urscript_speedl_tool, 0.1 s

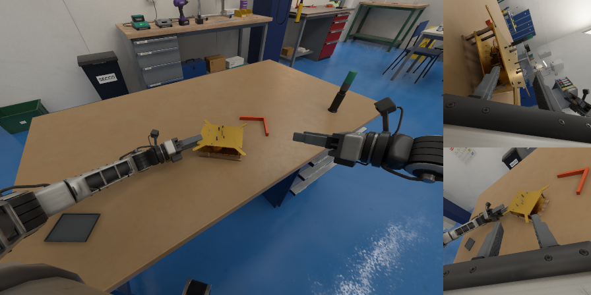R 208 277 317, -68 34 65, 73 40 55, 50. L -92 425 463, 87 0 50, 29 -82 -50, 58. Base. Head 14 45. Camera 508, 0 71 71, 100 0 0

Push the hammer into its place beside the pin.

speedl(in_tool([0.000, 0.000, 0.000, 0.00, 0.00, 0.00]), a=5) # right
rq_move(138) # right
speedl(in_tool([0.025, -0.018, 0.006, 0.00, 0.00, -0.16]), a=5) # left
rq_move(120) # left
set_base([0.000, 0.000, 0.00])
set_head([0.00, 0.00])
